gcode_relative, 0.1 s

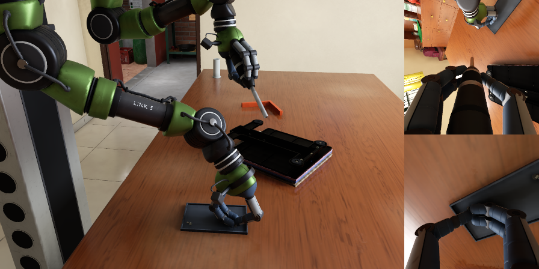R 464 -124 3, 3 -1 -100, -95 31 -4, 0, tips 0 -7 129, 12 6 130, -12 7 131. L 463 109 278, 49 -57 -67, -43 51 -75, 19, tips 0 21 145, 12 -16 146, -12 -14 145. Base. Camera 512 -728 511, -18 89 -42, 98 19 -2

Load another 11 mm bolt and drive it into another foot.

T1 M100 (thumb) 0.0 3.0 -1.9
T1 M100 (index) 0.0 -2.1 -0.9
T1 M100 (middle) 0.0 -2.6 -1.4
T2 G91 G1 X0.0 Y0.0 Z0.0 A0.0 B0.0 C0.0 S4.4
